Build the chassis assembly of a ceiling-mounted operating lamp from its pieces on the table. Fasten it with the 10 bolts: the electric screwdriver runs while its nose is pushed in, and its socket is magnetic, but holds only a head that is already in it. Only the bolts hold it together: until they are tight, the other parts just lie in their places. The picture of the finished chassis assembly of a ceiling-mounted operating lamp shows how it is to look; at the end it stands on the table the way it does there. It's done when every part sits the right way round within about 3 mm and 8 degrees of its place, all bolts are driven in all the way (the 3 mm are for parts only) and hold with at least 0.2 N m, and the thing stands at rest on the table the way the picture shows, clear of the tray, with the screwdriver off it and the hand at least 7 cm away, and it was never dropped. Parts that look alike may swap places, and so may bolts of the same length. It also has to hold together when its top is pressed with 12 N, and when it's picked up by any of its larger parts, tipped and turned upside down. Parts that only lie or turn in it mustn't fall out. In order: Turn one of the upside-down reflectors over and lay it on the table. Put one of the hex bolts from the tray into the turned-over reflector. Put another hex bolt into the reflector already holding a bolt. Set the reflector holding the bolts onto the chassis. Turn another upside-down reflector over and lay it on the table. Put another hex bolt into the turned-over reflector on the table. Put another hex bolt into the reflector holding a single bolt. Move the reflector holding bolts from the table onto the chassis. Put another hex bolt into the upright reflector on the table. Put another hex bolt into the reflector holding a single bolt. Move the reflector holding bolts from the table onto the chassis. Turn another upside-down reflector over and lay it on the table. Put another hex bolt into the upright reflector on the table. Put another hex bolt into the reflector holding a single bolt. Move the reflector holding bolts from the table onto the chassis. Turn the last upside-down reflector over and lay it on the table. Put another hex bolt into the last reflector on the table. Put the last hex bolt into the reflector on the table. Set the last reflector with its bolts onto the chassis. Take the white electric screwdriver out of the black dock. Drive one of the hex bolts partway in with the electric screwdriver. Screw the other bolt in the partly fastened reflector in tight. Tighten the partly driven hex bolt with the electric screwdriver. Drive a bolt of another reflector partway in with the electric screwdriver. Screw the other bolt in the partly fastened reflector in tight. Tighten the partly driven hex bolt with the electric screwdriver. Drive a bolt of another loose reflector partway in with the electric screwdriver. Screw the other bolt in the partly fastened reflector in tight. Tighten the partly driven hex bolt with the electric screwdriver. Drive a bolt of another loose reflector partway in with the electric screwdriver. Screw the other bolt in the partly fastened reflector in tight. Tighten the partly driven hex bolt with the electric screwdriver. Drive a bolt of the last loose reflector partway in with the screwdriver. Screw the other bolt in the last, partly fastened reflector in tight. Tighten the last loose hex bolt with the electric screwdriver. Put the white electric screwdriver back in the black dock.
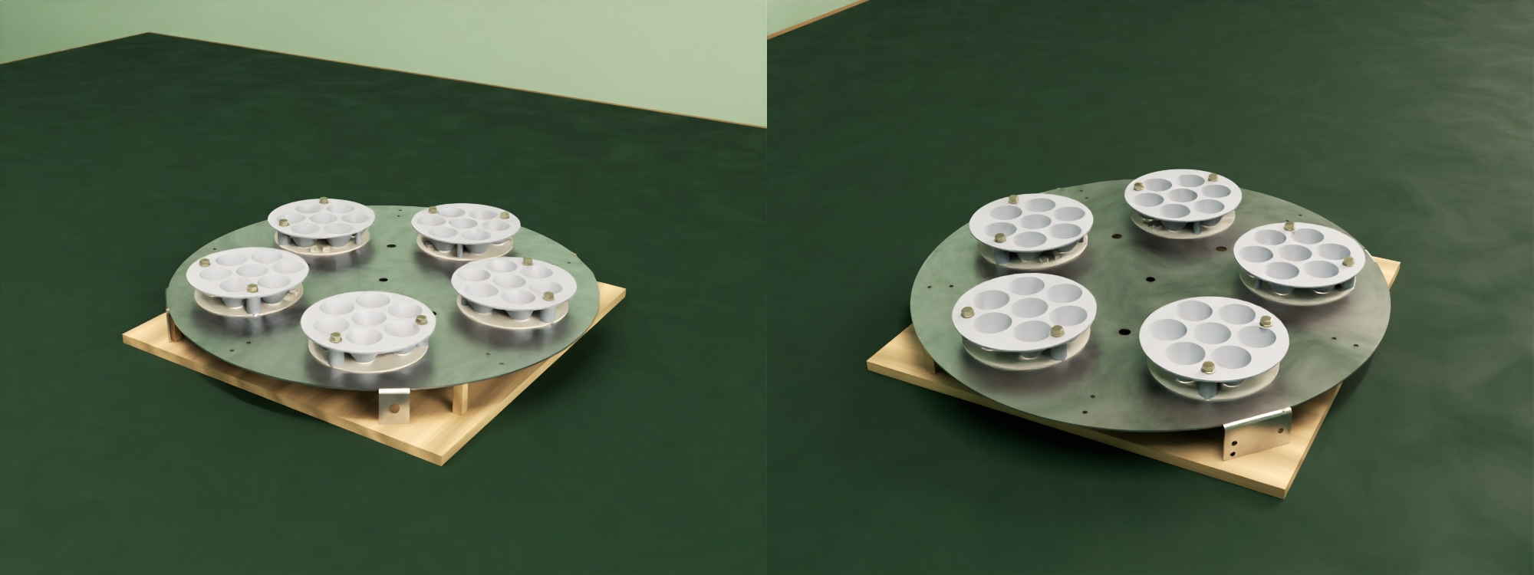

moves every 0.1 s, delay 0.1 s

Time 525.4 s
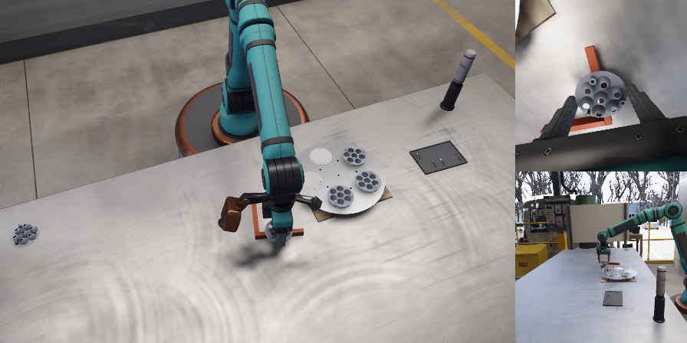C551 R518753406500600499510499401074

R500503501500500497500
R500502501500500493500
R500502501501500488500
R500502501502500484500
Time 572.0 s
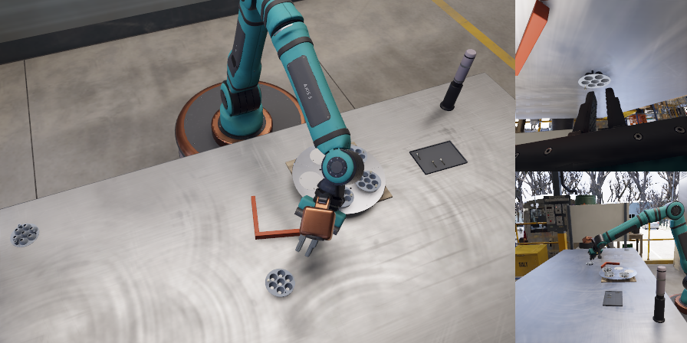C551 R533741384467574442590507458020

R522495516506478497500
R522495517507478497500
R523495517507478498500
R523495518507478498500
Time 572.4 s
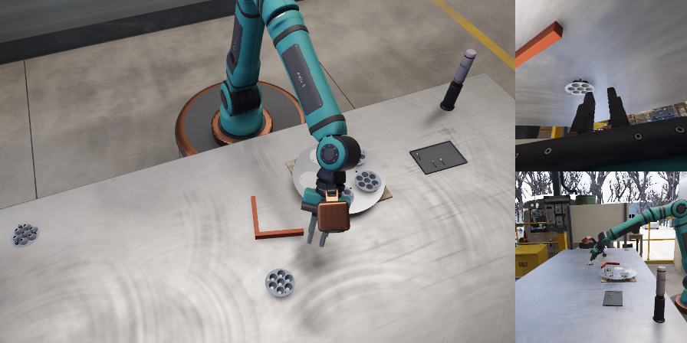C551 R541739390484579441598508484020

R523496518507478498503
R522495518507478499500
R522495518507478499496
R522495518507478500500
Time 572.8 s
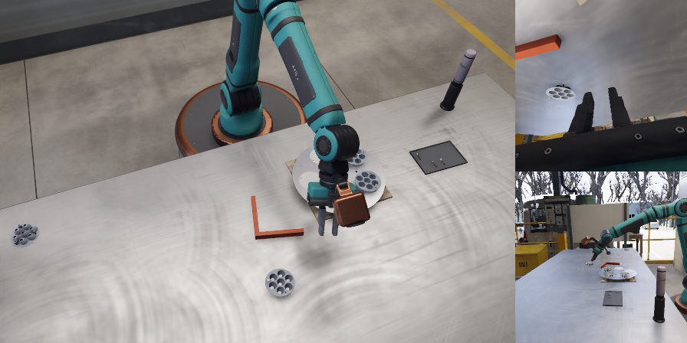C551 R550738396500584446599507512019

R521496519507478501500
R521495519507478501500
R521495519507478501500
R521495519507478502500
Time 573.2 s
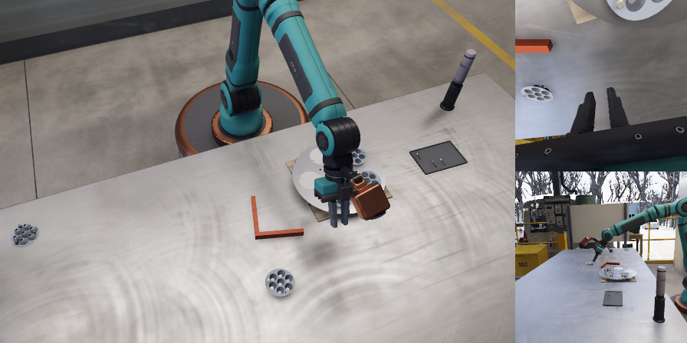C551 R557737402512588455592507538019

R521495519507478502504
R521495519506478503500
R520495519506479503500
R520496519506479504500
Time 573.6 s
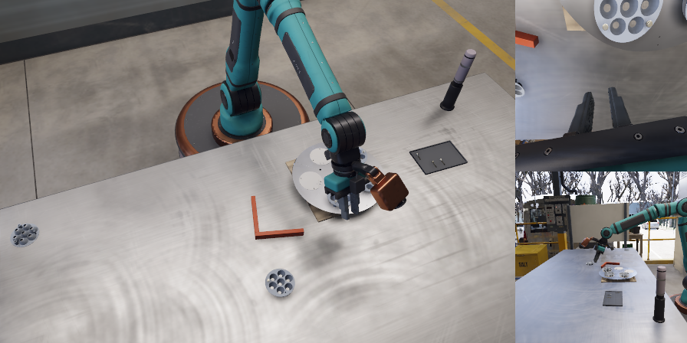C551 R564736408518592464580508559023

R519497519506479504500
R519498520506478504500
R519498520505478504503
R519498519505478505500
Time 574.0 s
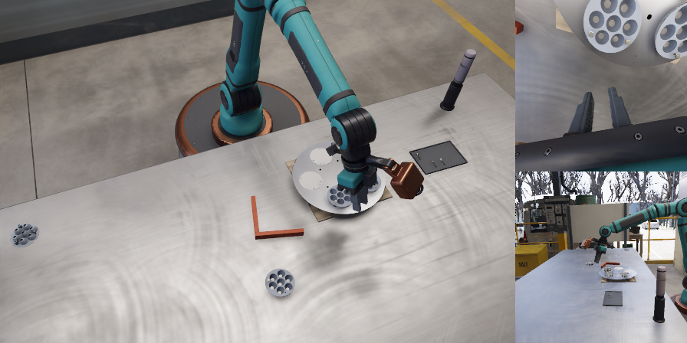C551 R572735415521595477558507581023

R519498519504478505500
R519499518504479506496
R518498518504479506500
R518499518503479506500
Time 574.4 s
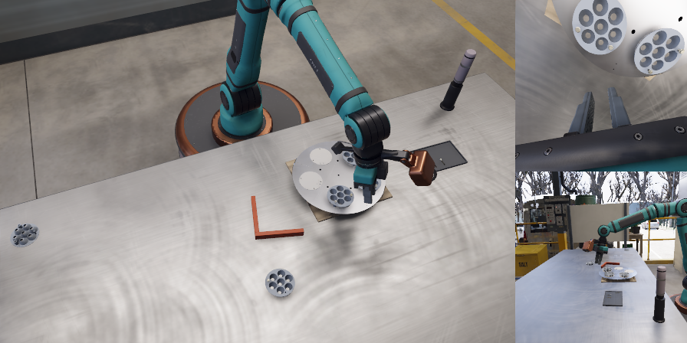C551 R579735422518597487534506594022

R517499518503478506500
R517500518502478506500
R518500518502478506500
R518501518501479507500
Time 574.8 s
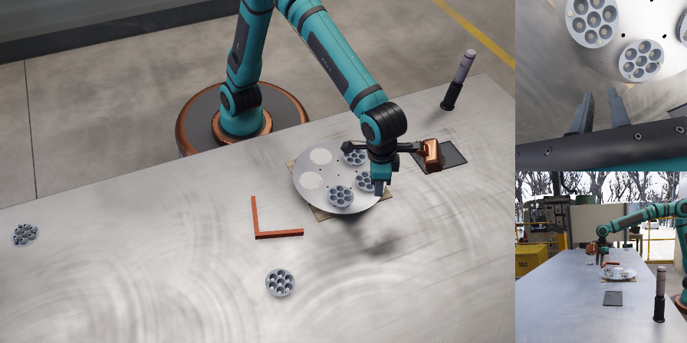C551 R586736428513599493507506600022

R518501517501479507500
R517501517500479507500
R517501517500478506500
R517501517499478506500
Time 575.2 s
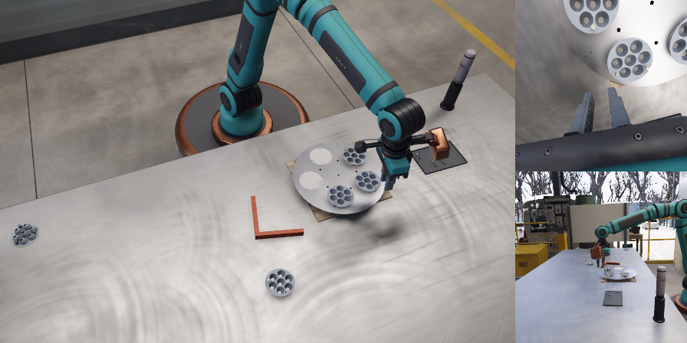C551 R593737434505600496480505598022

R518501517499478507500
R518502516498479507500
R518502516498479507500
R518502516497479506500
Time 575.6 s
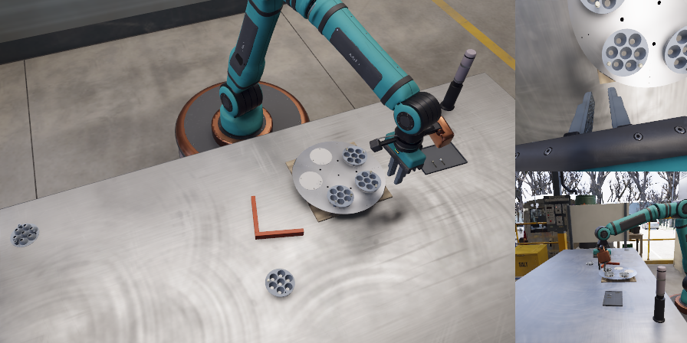C551 R599738440498600494454504589022

R518502516497479506500
R518502516497478505500
R518502516496478505500
R518502515496478505500
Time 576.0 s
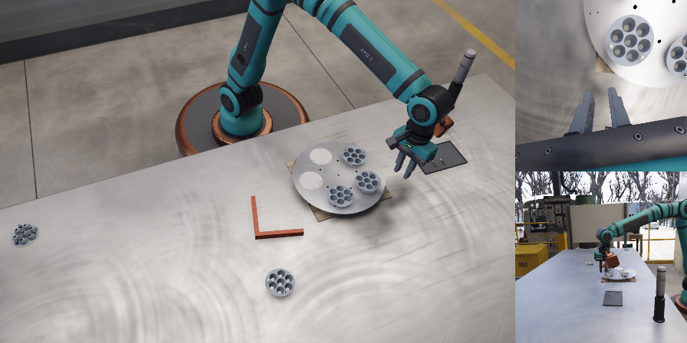C551 R606739445493599489431504572022

R519502515495479505500
R519502515495479505500
R519502516495479504500
R519501516494478504500
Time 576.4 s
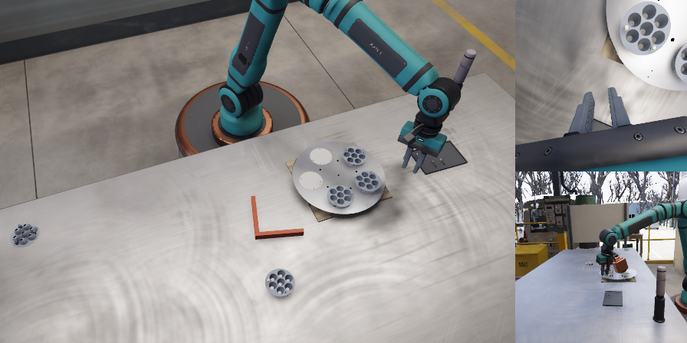C551 R613740450491598480414502551022

R520501515494478503500
R520502515494478503500
R521502515494479502500
R521502515493479502500
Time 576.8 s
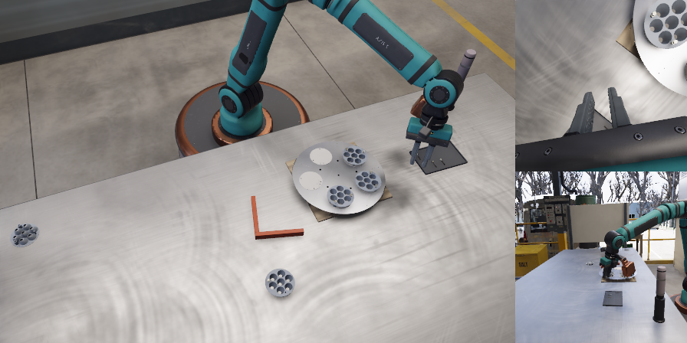C551 R621742456494595471404502526022

R521501516493479501500
R520502516493478501500
R520502515493478500500
R521501515493478500500
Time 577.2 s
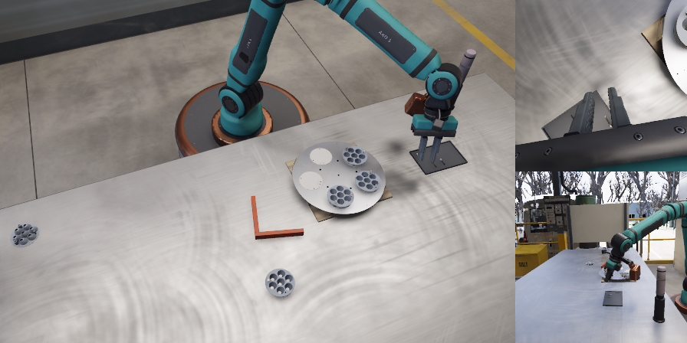C551 R628743461501592461400501499022

R522501515493479500500
R522501515493479499500
R519508514494481499500
R515515512495484499500
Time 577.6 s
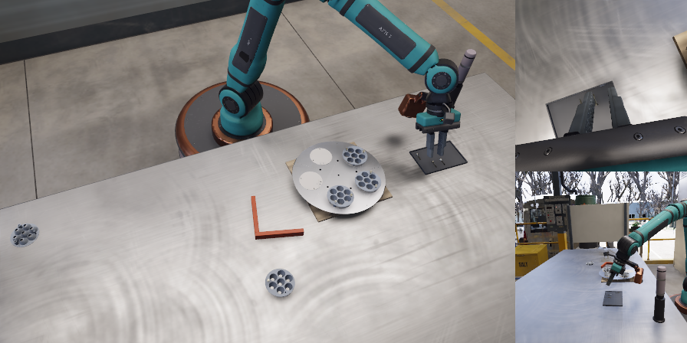C551 R636744466512589455404500474022

R510521508497490499500
R505523504499495499500
R501517502
R499510502
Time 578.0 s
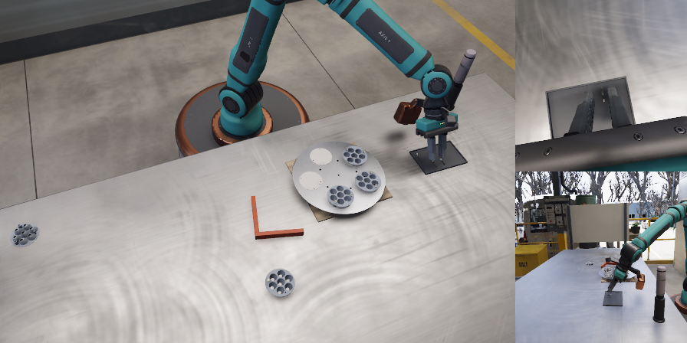C551 R639752468517587455406500465022

hold
R499500501
hold
hold
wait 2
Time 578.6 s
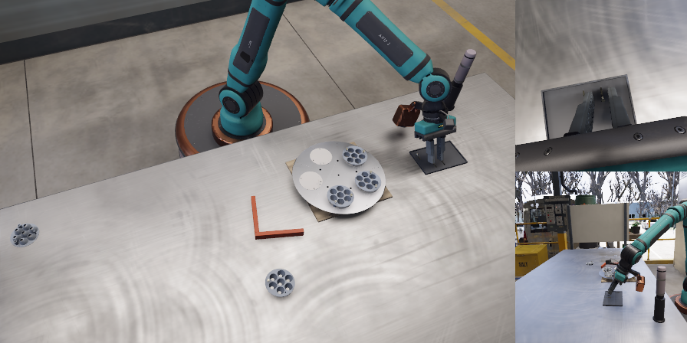C551 R639753468517588455406500465022

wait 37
R499499501500500500490
R499501501
R499503501500501500500
R499505501
R499505501
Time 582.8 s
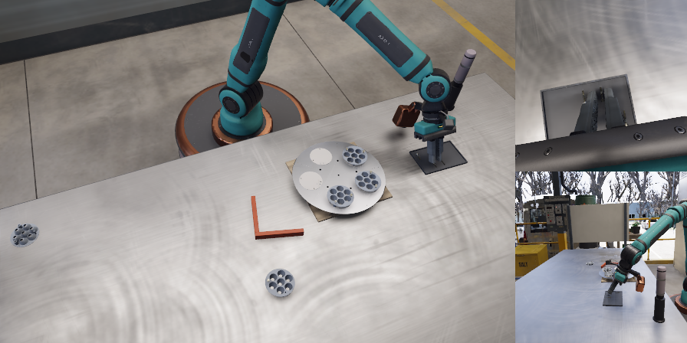C551 R639754468517588455406500466012

R499505501
R499504501
R499503501
hold
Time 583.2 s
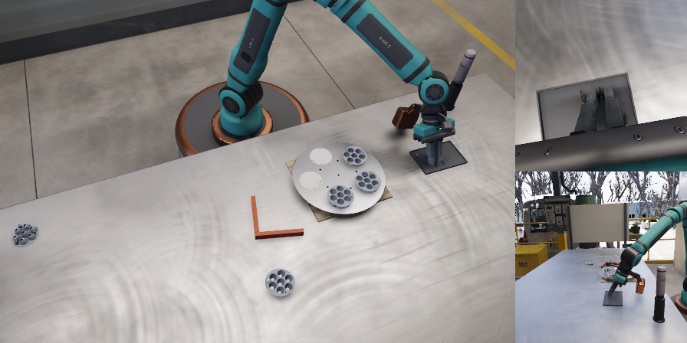C551 R639757468517588455406500466012

hold
R499500501500500500488
hold
hold
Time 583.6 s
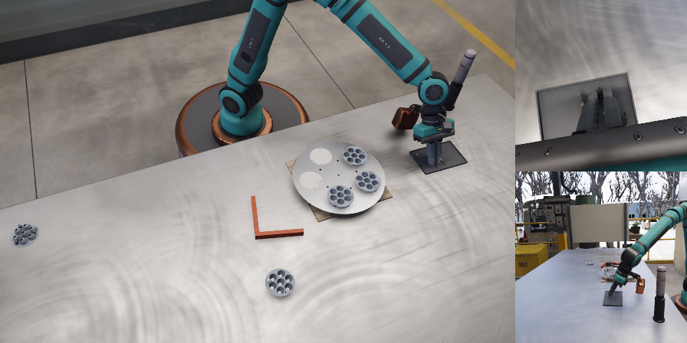C551 R639757468517587455406500466006

R500500501
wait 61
R499496501
R499489501
R495479498501501500500
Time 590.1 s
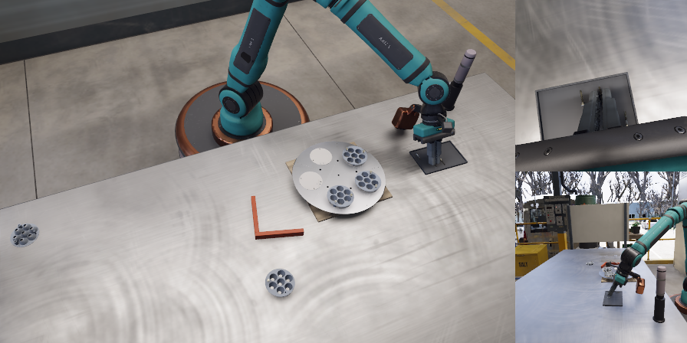C551 R639756468517588455406500466006

R488471493503504501500
R477472484507509502500
R465478475511513503500
R458484469513516503500
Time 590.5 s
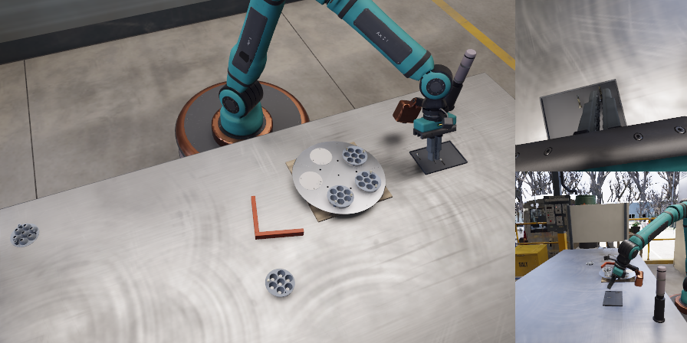C551 R632747463511591460403501474006

R454487466514517503500
R454488466514518502500
R455489466514518501500
R455490467514518500500
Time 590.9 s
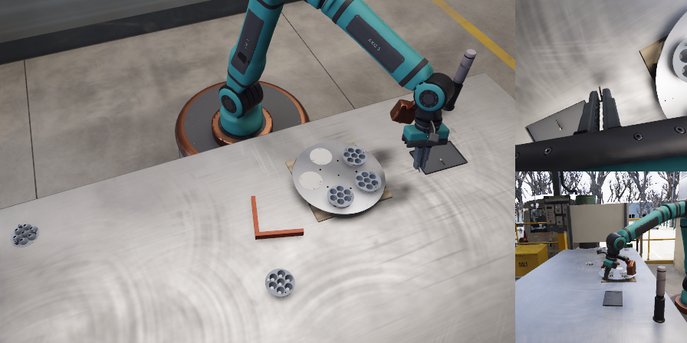C551 R616743451502597476400501496006

R456490467514518500500
R456490467515518499500
R456490466515517498500
R456491466514517497500
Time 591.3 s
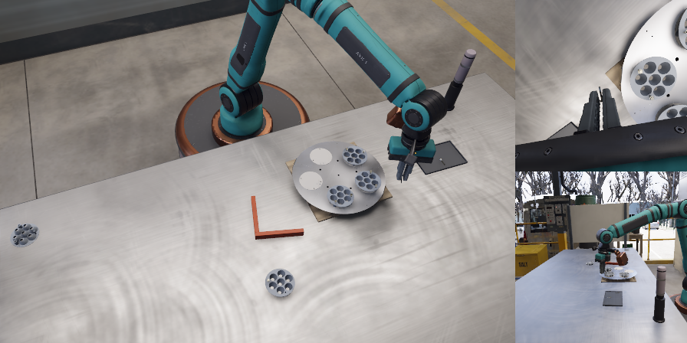C551 R603740440500600492401501515006

R457492466514517497500
R458493467513518496500
R458494467513518495500
R458495467513518494500
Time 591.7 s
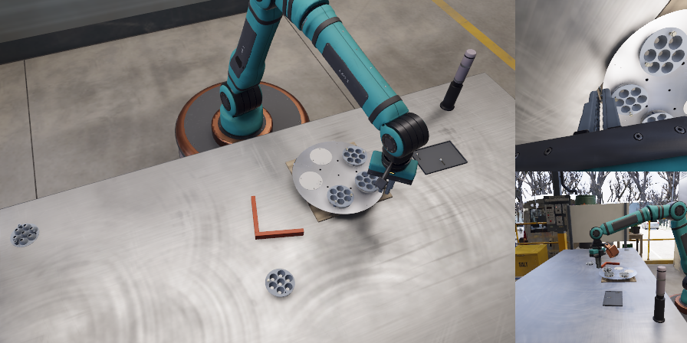C551 R586738426506599511408501539006

R458496466513517493500
R459497465512517493500
R460498465512517492500
R460499465511518491500
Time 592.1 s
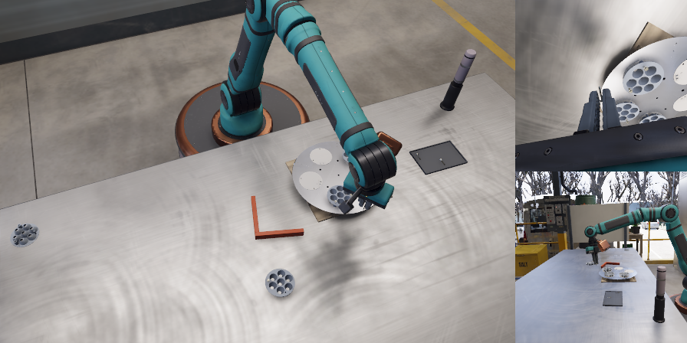C551 R571737413518595524419501558006

R460499464511518490500
R459501464510518490500
R460501464509517490500
R460503465509517489500
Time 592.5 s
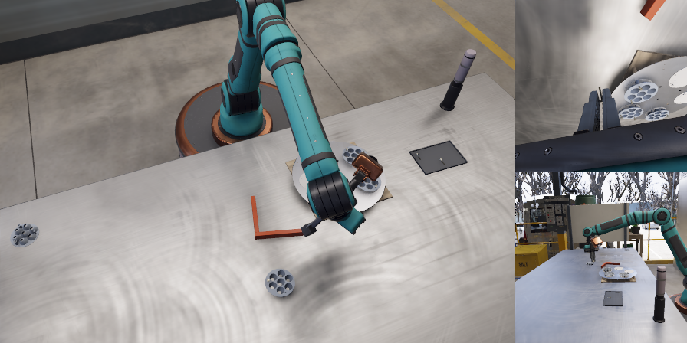C551 R557738400536588530434501575006

R460503464508517488500
R460504464508518488500
R460504463507518488500
R460504463506518487500
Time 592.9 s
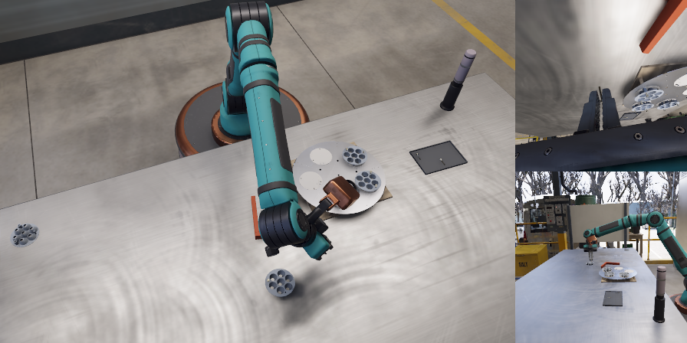C551 R543739386554579529452501588006

R461504462505517486500
R461503461505517486500
R461503460504518486500
R464507464503516487500
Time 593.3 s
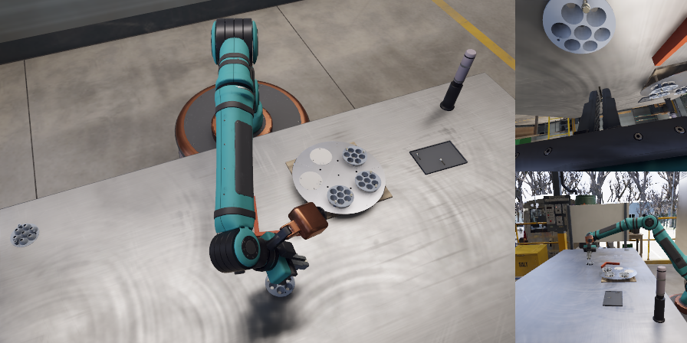C551 R529741372572566521472501596006

R469513470502514489500
R480519480501509493500
R490523489501505496500
R497519497500502499500
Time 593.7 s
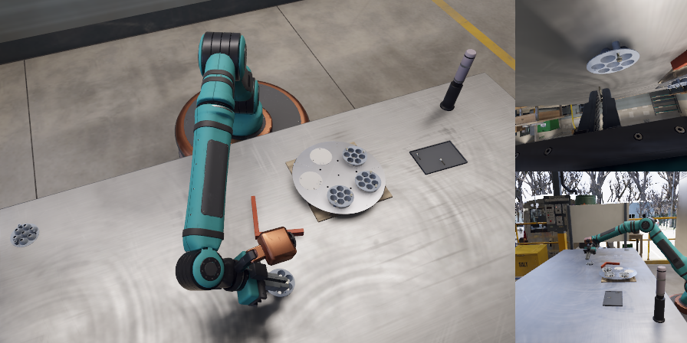C551 R521747363581557512484501599006

R499512500
R500505501
hold
hold
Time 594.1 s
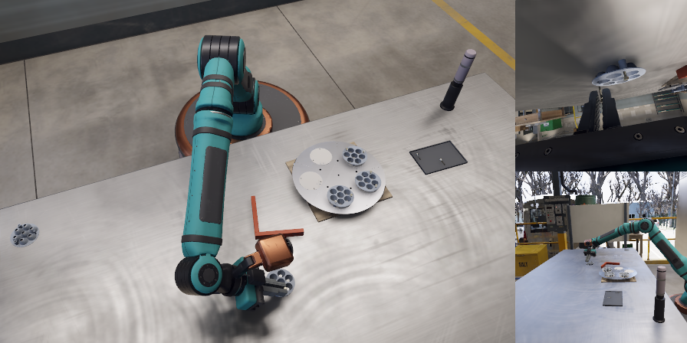C551 R520751363581557512485501599006

hold
R500499501
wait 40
R501498502
hold
R501499502
hold
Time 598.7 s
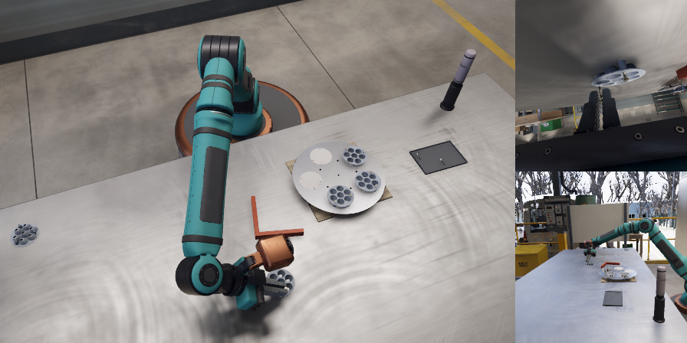C551 R521751363581557512485501599006

R500501501
R500502501
R500502501
R500502501
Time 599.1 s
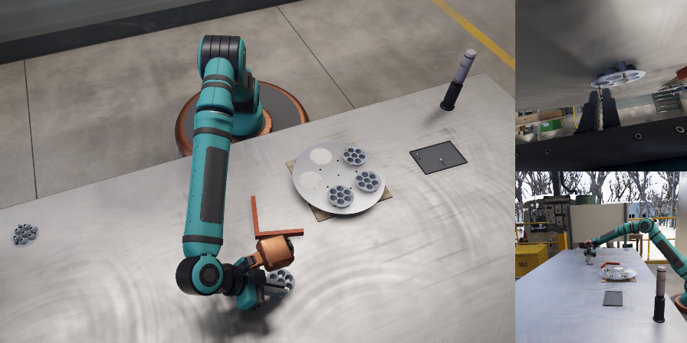C551 R521752363581557512485501599006

hold
hold
hold
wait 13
R500498501500500500514
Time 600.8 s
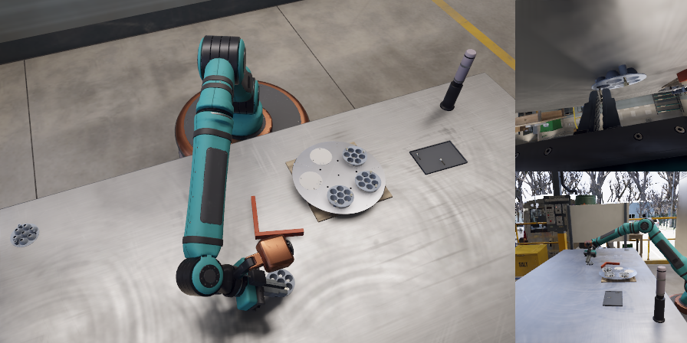C551 R521752363581557512485501599006

R500498501500500500508
hold
R500499501
hold
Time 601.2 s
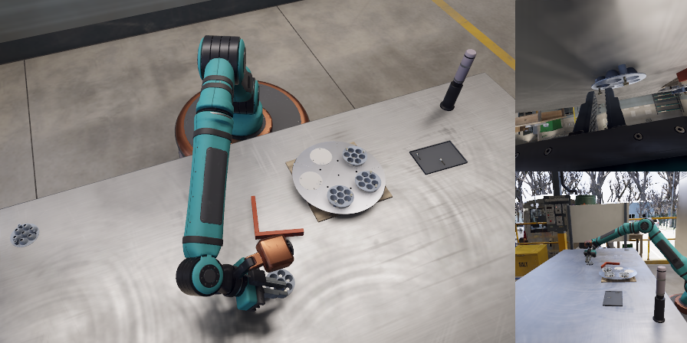C551 R521752363581557512485501599014

hold
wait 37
R500494501
R500488501500500500504
R500482502500502502500
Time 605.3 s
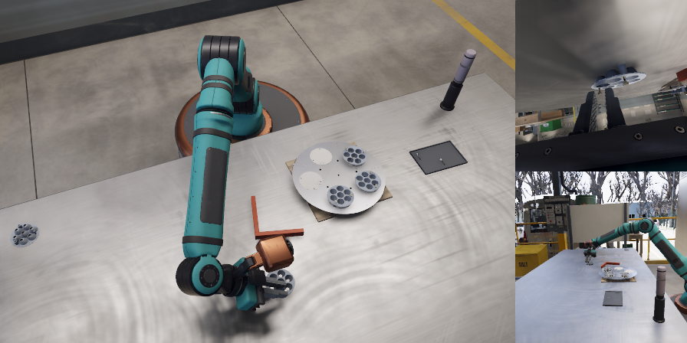C551 R521751363581557512485501599018

R500479502499505505509
R500482502499509509500
R500490502499512513508
R500498502499514516500
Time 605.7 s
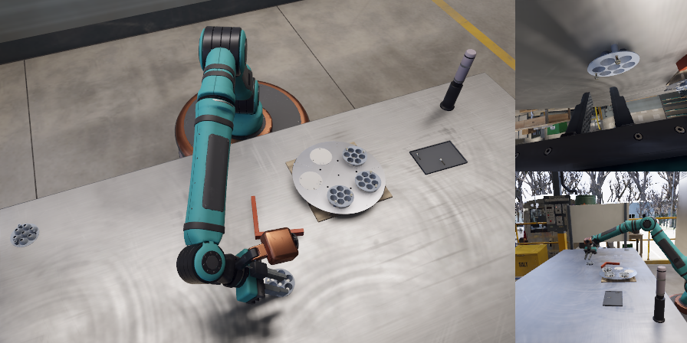C551 R520746364576565504494500600035

R500500502499515517509
R499500502500516518500
R498500502501516517508
R498500503502516517500
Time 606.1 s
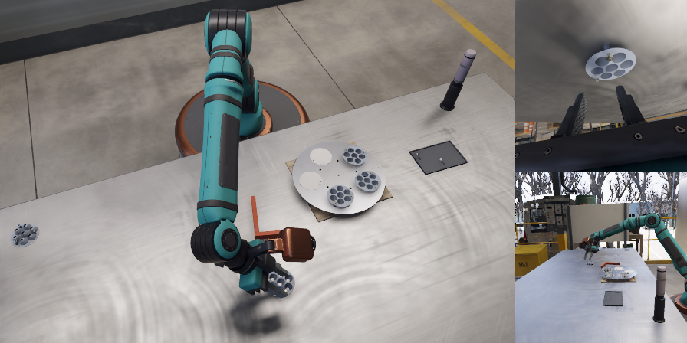C551 R520746364560579492513501599052

R498501504503515517508
R497500505504515517500
R497499505505515517509
R497499505505516516500
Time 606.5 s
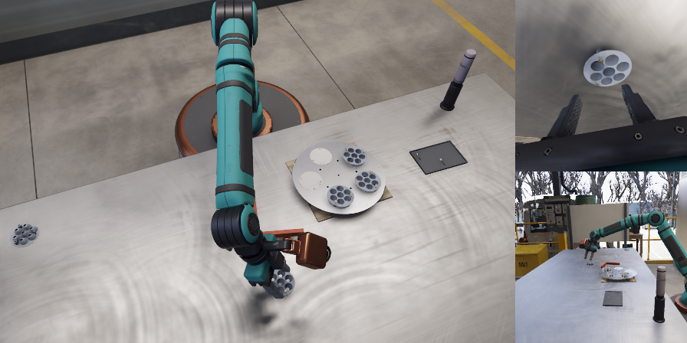C551 R519747365543589486529500596069

R498499505506516516508
R498499506507516516500
R498499506508515515507
R498499507508515514500
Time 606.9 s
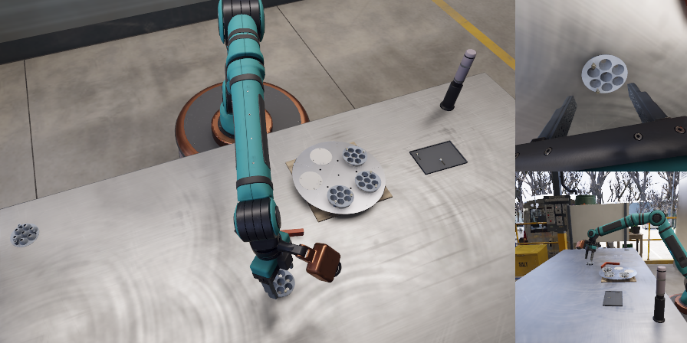C551 R519747367520597488549500587084

R498499507508514513504
R498499507508512511500
R499498505507510509500
R499498504505507507500
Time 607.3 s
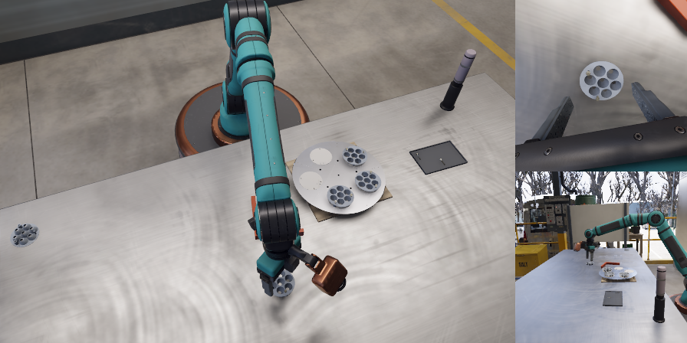C551 R518747369505600496563500578088

R499498503504505505500
hold
R499498502501501501505
R500499501
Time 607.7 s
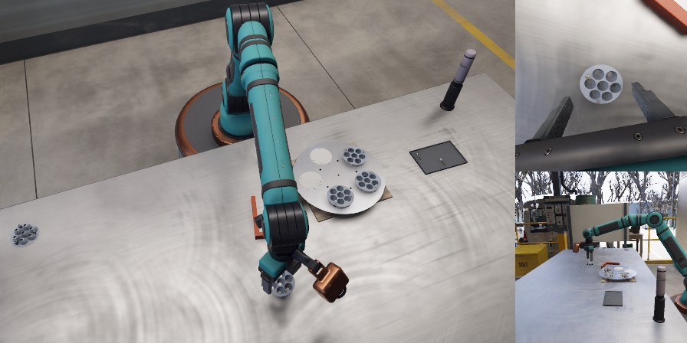C551 R518747370500600499566500575093

R500499501500500500497
hold
hold
hold
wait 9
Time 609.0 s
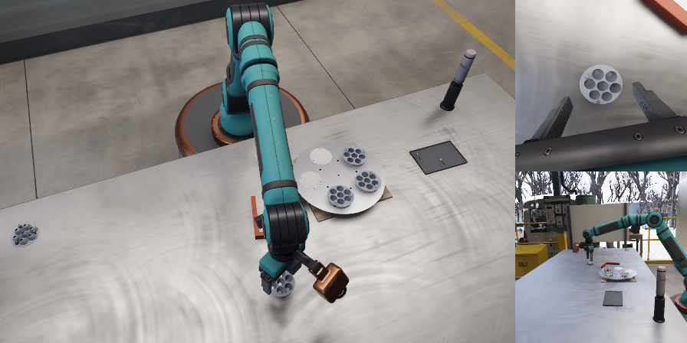C551 R518747370500600499566500575090

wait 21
R499499501500500500496
R500505501
R500512501
R500519501
R499522501
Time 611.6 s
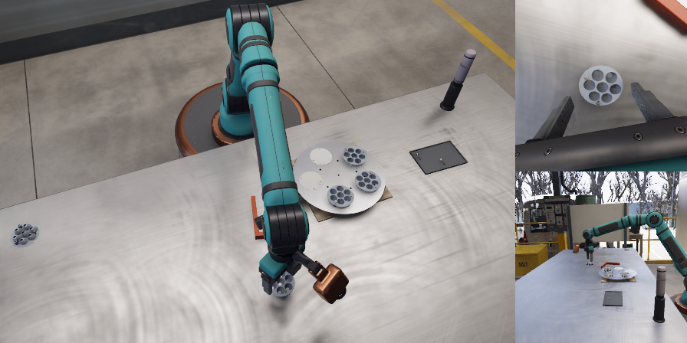C551 R518749370500600499566500575086

R499519502
R499514502500500500503
hold
R499501501499500500495
